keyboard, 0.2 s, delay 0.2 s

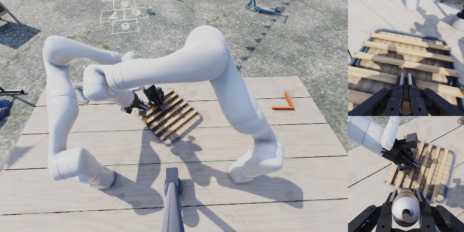R -161 614 436, 20 90 39, 88 0 -47, 38. L -72 763 533, 55 66 -50, -62 -8 -78, 7. Camera 811, 0 85 52, 100 0 0

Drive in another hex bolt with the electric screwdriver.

R> r6 x10 L> z2
